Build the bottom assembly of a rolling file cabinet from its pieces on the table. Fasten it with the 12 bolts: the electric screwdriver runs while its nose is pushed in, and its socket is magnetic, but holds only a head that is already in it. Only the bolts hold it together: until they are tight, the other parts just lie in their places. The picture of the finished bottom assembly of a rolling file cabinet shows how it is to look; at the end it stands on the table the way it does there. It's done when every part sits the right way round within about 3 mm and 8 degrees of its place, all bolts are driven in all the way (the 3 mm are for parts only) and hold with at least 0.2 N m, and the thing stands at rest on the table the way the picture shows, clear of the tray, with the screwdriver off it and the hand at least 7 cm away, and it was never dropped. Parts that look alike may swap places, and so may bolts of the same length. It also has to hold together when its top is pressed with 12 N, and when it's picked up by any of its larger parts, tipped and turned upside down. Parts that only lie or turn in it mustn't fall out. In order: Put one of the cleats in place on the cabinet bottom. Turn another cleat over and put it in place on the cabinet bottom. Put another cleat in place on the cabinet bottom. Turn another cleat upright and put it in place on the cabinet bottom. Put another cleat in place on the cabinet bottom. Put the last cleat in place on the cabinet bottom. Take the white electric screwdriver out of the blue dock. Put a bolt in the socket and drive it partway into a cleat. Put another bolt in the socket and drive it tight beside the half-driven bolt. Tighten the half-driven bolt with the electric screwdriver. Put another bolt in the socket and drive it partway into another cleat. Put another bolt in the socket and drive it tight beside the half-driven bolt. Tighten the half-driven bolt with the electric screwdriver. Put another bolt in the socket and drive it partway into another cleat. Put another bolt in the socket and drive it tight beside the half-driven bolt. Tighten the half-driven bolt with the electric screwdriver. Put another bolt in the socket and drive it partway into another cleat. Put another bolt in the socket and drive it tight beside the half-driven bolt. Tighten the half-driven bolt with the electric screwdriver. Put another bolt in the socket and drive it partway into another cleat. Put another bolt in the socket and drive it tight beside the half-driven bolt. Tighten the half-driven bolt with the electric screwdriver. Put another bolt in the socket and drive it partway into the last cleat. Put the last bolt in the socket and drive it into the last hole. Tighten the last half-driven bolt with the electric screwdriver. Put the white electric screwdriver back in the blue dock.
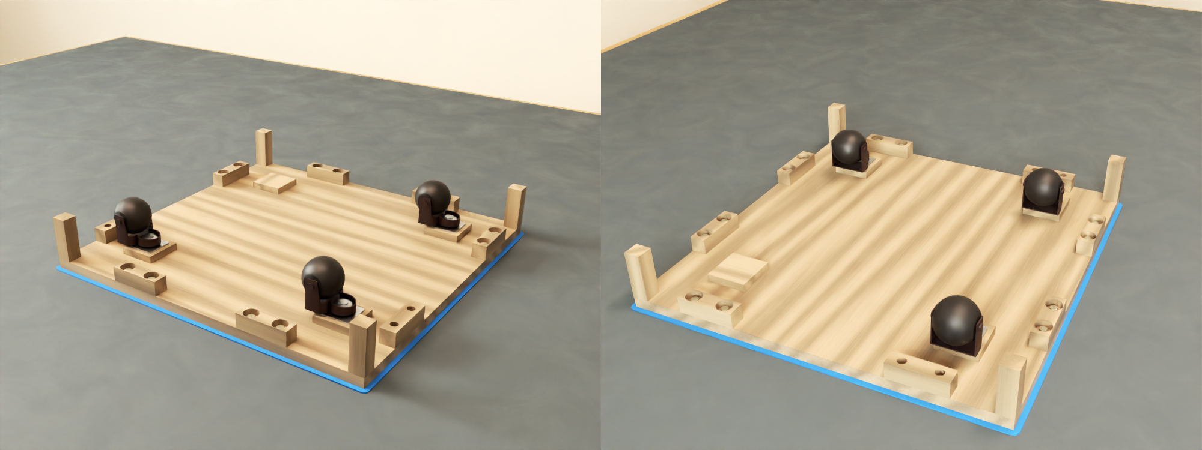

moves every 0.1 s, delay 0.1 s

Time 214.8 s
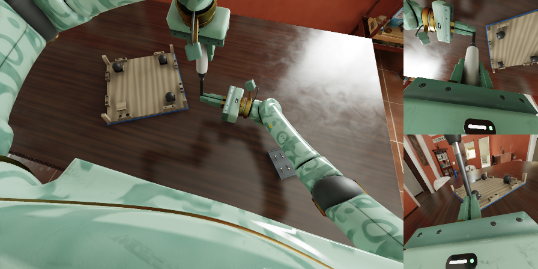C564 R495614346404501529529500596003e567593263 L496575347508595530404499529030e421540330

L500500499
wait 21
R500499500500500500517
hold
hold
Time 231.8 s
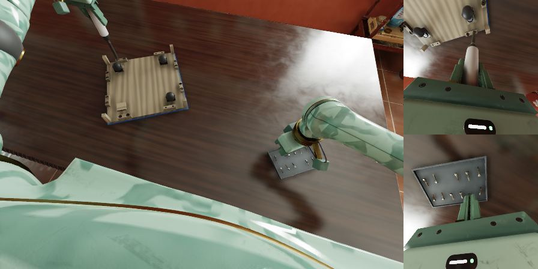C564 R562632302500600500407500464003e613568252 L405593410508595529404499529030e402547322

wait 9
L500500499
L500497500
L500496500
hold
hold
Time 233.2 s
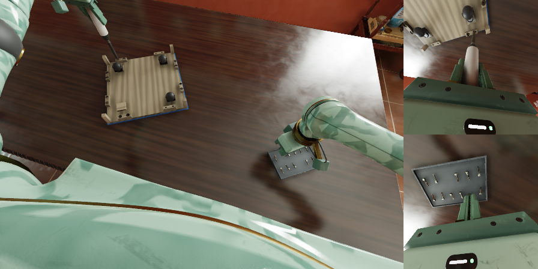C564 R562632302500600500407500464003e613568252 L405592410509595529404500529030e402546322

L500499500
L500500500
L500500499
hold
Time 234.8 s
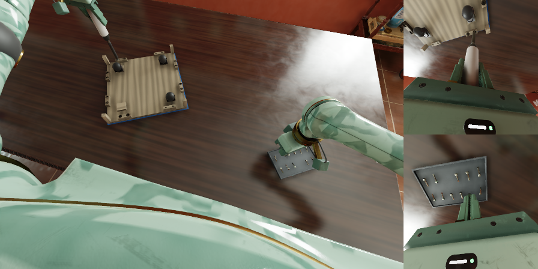C564 R562632302500600500407500464003e613568252 L405592410509595530404500529030e401547322

L501502499
hold
hold
hold
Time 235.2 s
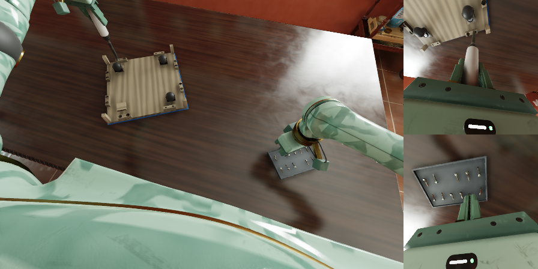C564 R562632302500600500407500464003e613568252 L405593410508595530404499529030e401547322

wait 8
L500500499
L500497499
L499497499
hold
hold
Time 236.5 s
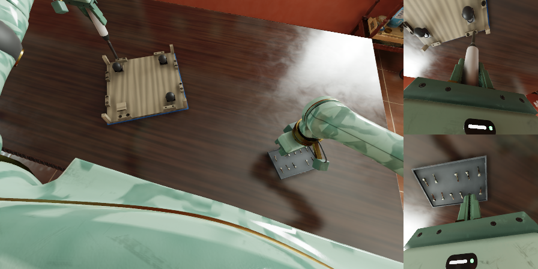C564 R562632302500600500407500464003e613568252 L405592410509595529404500529030e402547322

hold
L500500500
hold
L500500500
L500499501
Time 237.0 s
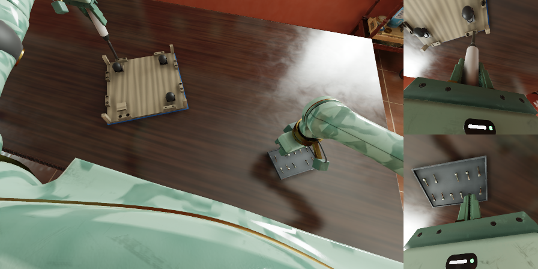C564 R562632302500600500407500464003e613568252 L405592410509595529404500529030e402547322

L499500500
L499500499
L499500497
L500500497
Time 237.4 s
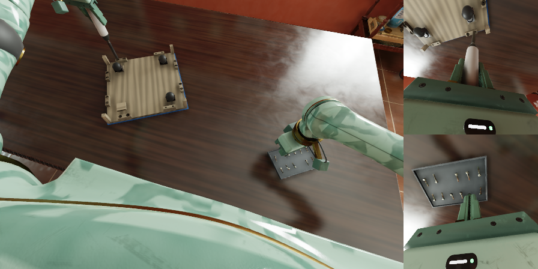C564 R562632302500600500407500464003e613568252 L405592410509595529404500529030e402546322

L502500498
L502500500
L502500502
L500501502
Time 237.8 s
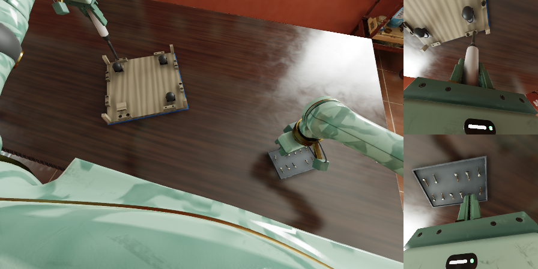C564 R562632302500600500407500464003e613568252 L405592410508595530404499529030e401547322

hold
L499501499
L499502499
hold
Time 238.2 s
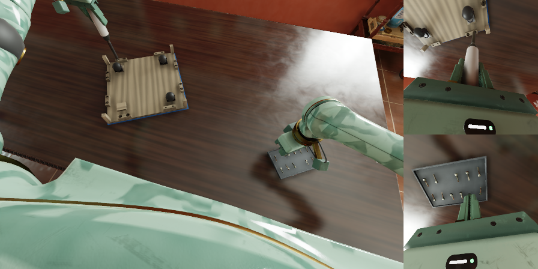C564 R562632302500600500407500464003e613568252 L405593410508595529404500529030e402546322

L500502500
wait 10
L500500500
L500497500
L501497500
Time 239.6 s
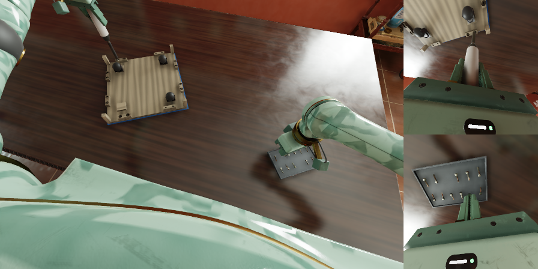C564 R562632302500600500407500464003e613568252 L405593410509595529404500529030e402547322

hold
hold
L500499499
hold
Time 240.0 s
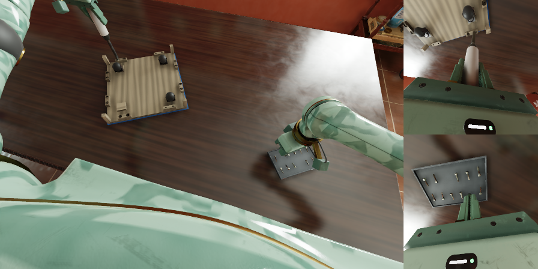C564 R562632302500600500407500464003e613568252 L406592410509595529404500529030e402546322

L499500499
L499499498
hold
L501499498
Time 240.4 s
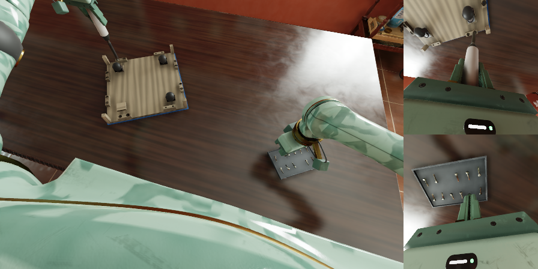C564 R562632302500600500407500464003e613568252 L405592410509595529404500529030e402547322

L502500499
L501500501
L500500502
L499500502
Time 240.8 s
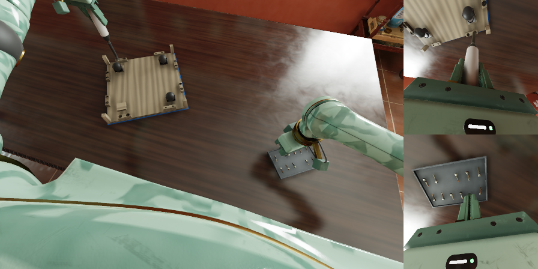C564 R562632302500600500407500464003e613568252 L406593410509595529404500529030e402547322

hold
L498501499
L498501498
L499501499
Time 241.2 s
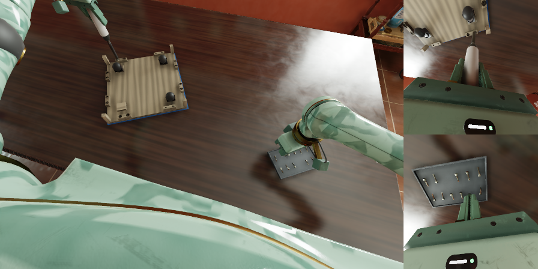C564 R562632302500600500407500464003e613568252 L405593410509595529404500529030e403546322

L501502501
hold
L501502500
L500502500
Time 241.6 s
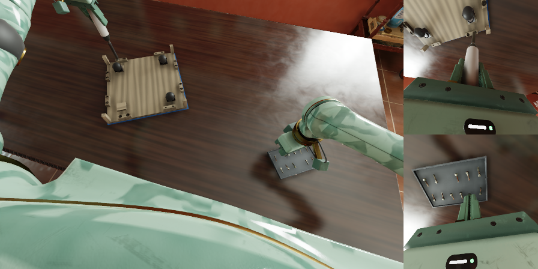C564 R562632302500600500407500464003e613568252 L405593410509595529404500529030e403547322

hold
hold
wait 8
L499500500
L499497500
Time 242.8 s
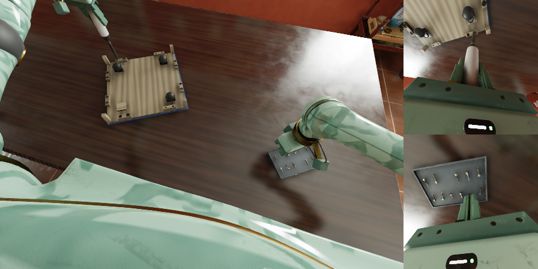C564 R562632302500600500407500464003e613568252 L405593410509595529404500529030e402547322

L499496500
hold
hold
hold
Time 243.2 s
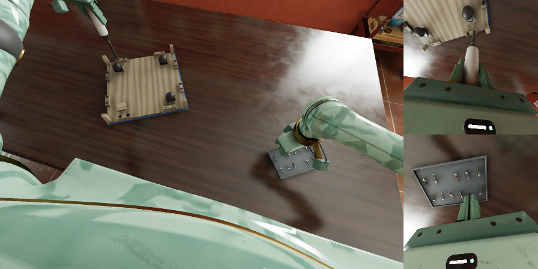C564 R562632302500600500407500464003e613568252 L405592410509595529404500529030e402546322

L500499499
L500500499
L501500499
L501500500
L500500501
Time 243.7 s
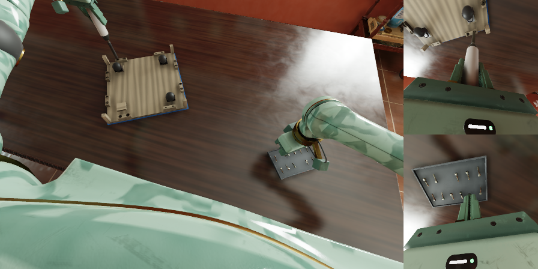C564 R562632302500600500407500464003e613568252 L405592410509595529404500529030e402547322

L499500501
L498500500
L497500498
L498500498
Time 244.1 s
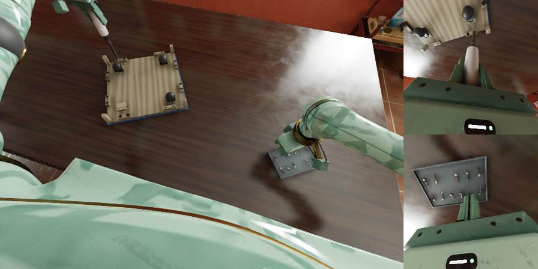C564 R562632302500600500407500464003e613568252 L405592411509595529404500529030e403546323

L500500498
L503500499
L503500500
L502501500
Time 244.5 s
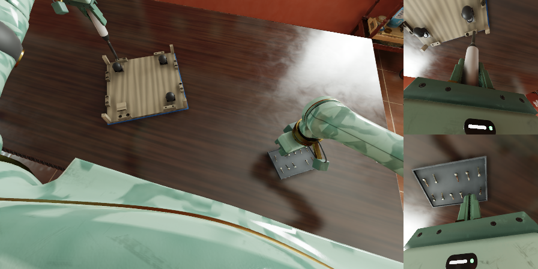C564 R562632302500600500407500464003e613568252 L405592410508595530404500529030e402547322

hold
L500502500
L500503500
L501503500
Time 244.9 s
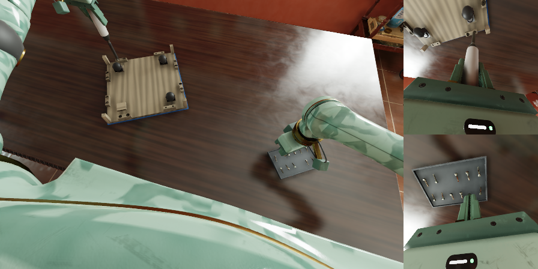C564 R562632302500600500407500464003e613568252 L405593410508595529404499529030e402547322

hold
hold
hold
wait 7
L500499499
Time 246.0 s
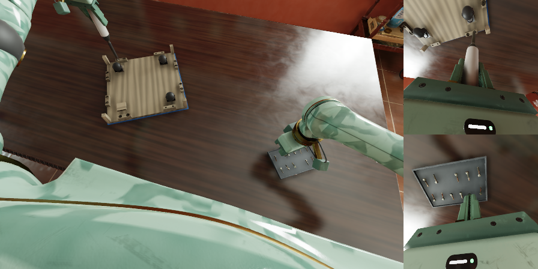C564 R562632302500600500407500464003e613568252 L405593411508595529404499529030e402547322

L500496499
L500496499
hold
L499497499
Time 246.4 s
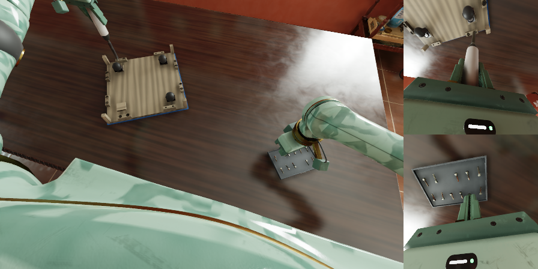C564 R562632302500600500407500464003e613568252 L406592410509595529404500529030e402547322

L499499499
L500500499
L500501499
L499501500
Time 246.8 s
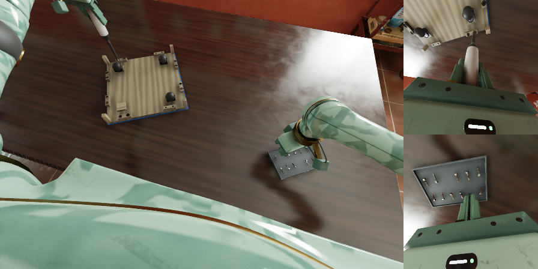C564 R562632302500600500407500464003e613568252 L405592410509595529404500529030e402547322

hold
L499500499
L500500498
L501501498
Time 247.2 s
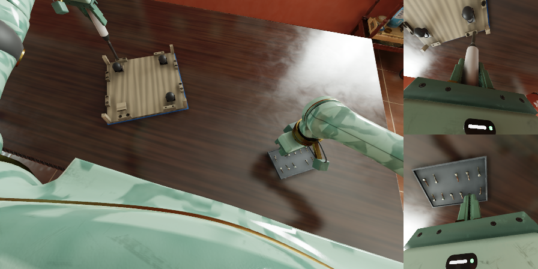C564 R562632302500600500407500464003e613568252 L405592410509595529404500529030e402547322

L502501499
L502501500
L501502501
L500502501
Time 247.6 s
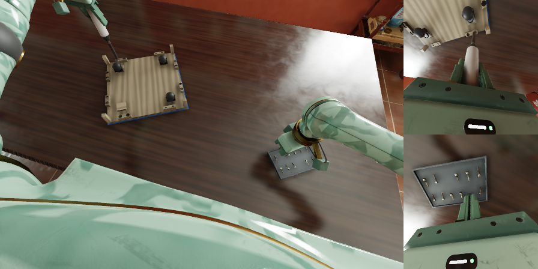C564 R562632302500600500407500464003e613568252 L405593410508595529404499529030e401547322

L499501501
L499501500
L500501499
L500502499
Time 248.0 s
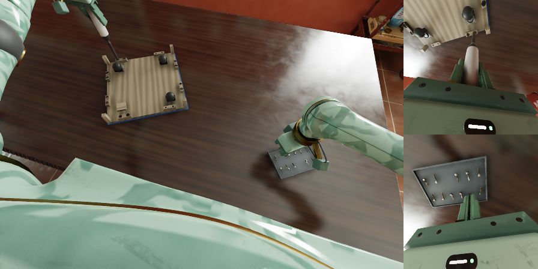C564 R562632302500600500407500464003e613568252 L405593410509595529404500529030e402547322

L500502500
hold
hold
hold
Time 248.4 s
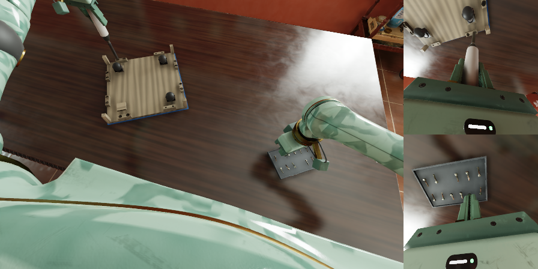C564 R562632302500600500407500464003e613568252 L405593410509595529404500529030e402547322

L500502500
hold
hold
hold
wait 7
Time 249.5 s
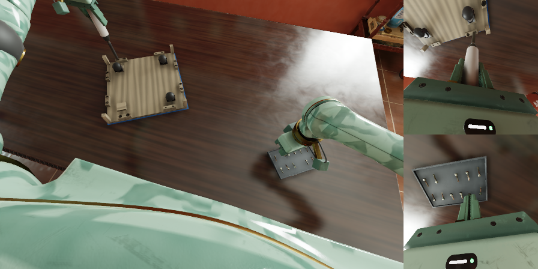C564 R562632302500600500407500464003e613568252 L405593410509595529404500529030e402547322

hold
hold
hold
hold
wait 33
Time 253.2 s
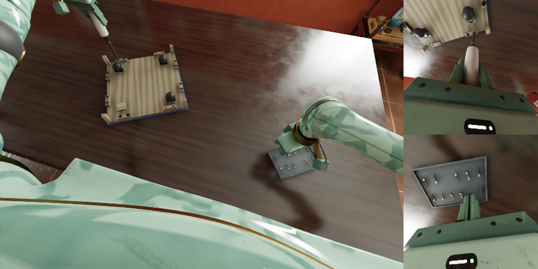C564 R562632302500600500407500464003e613568252 L405593410509595529404500529030e402547322

hold
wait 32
L500501500
L501500500
L501499501
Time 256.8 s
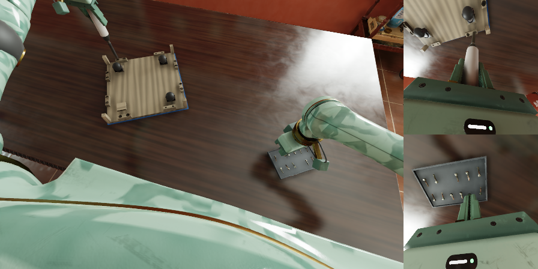C564 R562632302500600500407500464003e613568252 L405593410509595529404500529030e402547322

L501497501
L500496500
hold
hold
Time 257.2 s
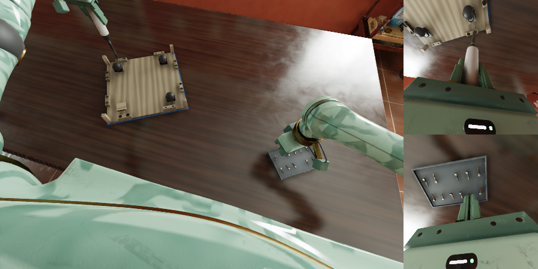C564 R562632302500600500407500464003e613568252 L406592410509595529404500529030e403547322

hold
hold
hold
hold
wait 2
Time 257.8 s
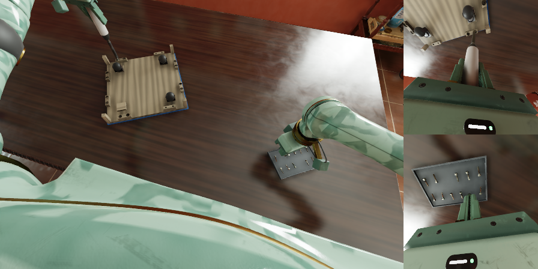C564 R562632302500600500407500464003e613568252 L405592410509595529404500529030e402546322

hold
hold
hold
hold
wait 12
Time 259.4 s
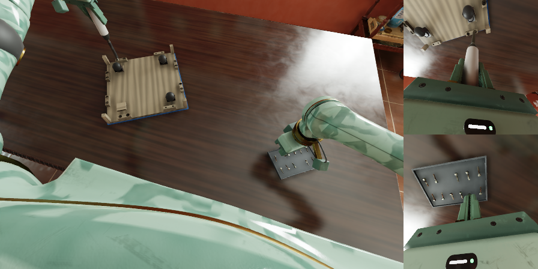C564 R562632302500600500407500464003e613568252 L405592410509595529404500529030e402547322

hold
hold
hold
hold
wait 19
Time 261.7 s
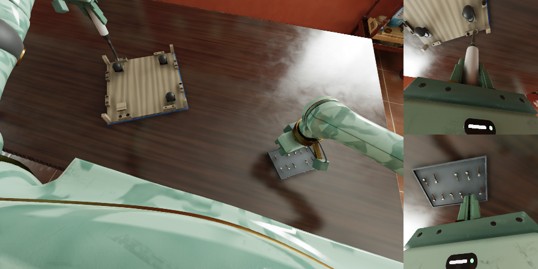C564 R562632302500600500407500464003e613568252 L405592410509595529404500529030e402547322

hold
hold
L499498500
L498498500
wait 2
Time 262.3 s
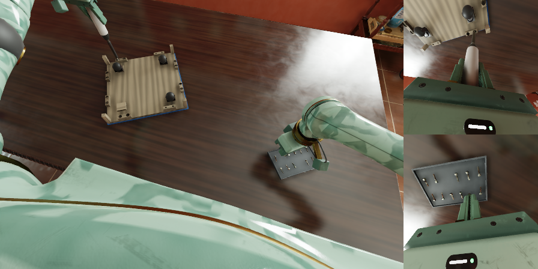C564 R562632302500600500407500464003e613568252 L405592411509595529404500529030e403546322

hold
hold
hold
hold
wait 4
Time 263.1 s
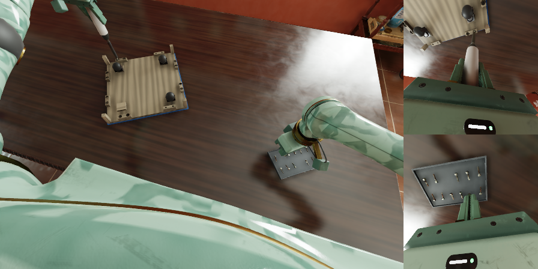C564 R562632302500600500407500464003e613568252 L405592411509595529404500529030e403546322

hold
hold
hold
hold
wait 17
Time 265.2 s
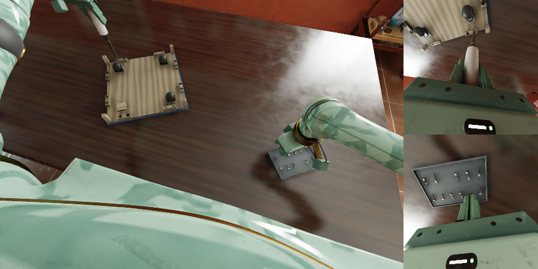C564 R562632302500600500407500464003e613568252 L405592411509595529404500529030e403546322

hold
hold
hold
hold
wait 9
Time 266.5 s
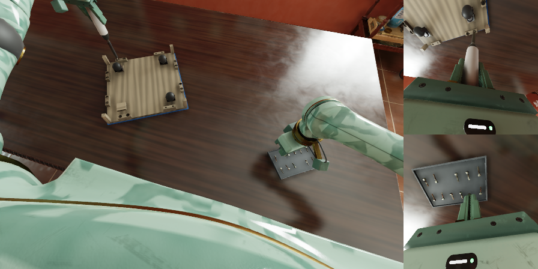C564 R562632302500600500407500464003e613568252 L405592411509595529404500529030e403546322

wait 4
L499498500
hold
L499498500
hold
hold
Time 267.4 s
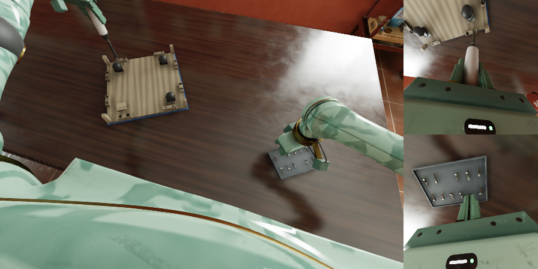C564 R562632302500600500407500464003e613568252 L405592411509595529404500529030e403546323

L500498499
hold
hold
hold
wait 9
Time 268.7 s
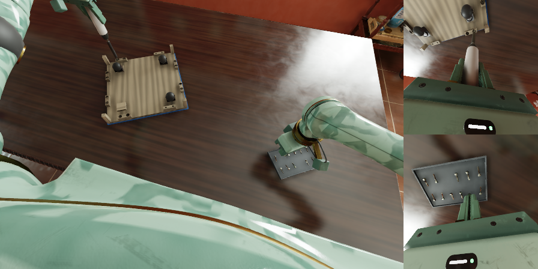C564 R562632302500600500407500464003e613568252 L405592411509595529404500529030e403546322

hold
hold
hold
hold
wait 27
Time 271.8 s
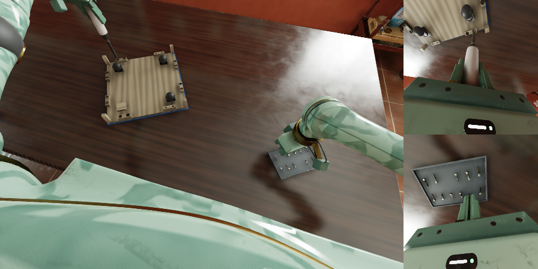C564 R562632302500600500407500464003e613568252 L405592411509595529404500529030e403546322

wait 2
L501498499
hold
L499499499
L499500500
L499501500
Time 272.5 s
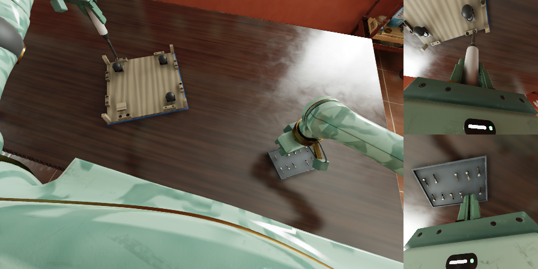C564 R562632302500600500407500464003e613568252 L405592411509595529404500529030e403546322

L500500501
L500499501
L500497500
L500498498
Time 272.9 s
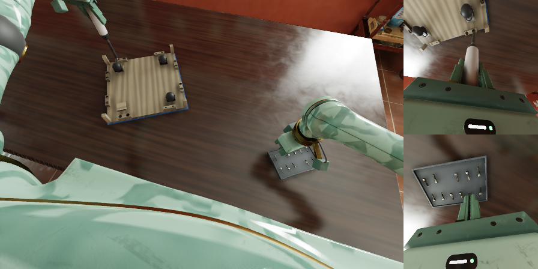C564 R562632302500600500407500464003e613568252 L404592411509595529404500529030e404546323

L500499497
L501499496
L502499498
L502499499
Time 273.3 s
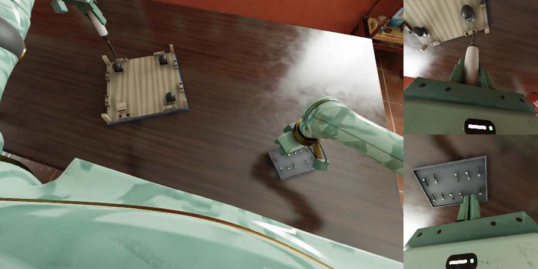C564 R562632302500600500407500464003e613568252 L405592411509595529404500529030e403546322

L502499501
hold
L499499501
L498499500
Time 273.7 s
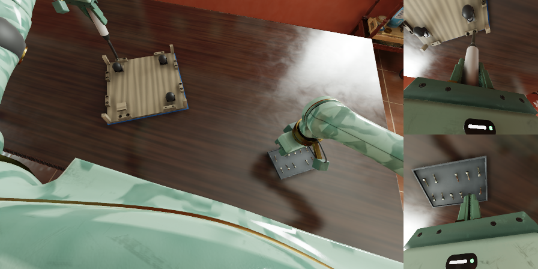C564 R562632302500600500407500464003e613568252 L405592411509595529404500529030e403546323

L499500499
L500501498
hold
hold
